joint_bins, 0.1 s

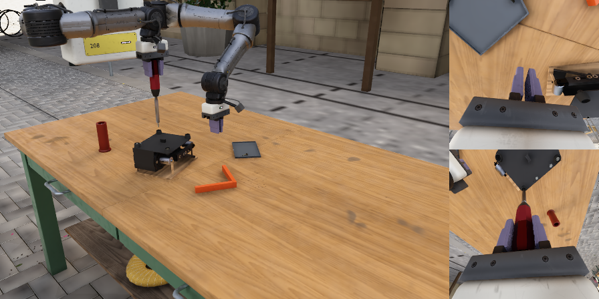R joints 92 14 -89 114 93 -90 -82, 379 33 1080, -1 0 -100, 4 -100 0, 30. L joints 89 41 -124 106 78 -58 -98, 470 221 858, 1 1 -100, 23 -97 0, 8. Torso joints 375. Base. Camera 1633 -539 1363, -76 52 -39, 57 82 -2

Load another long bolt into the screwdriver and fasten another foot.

128 128 128 128 128 128 128 1 128 128 128 128 128 128 128 24 128 128 128 128
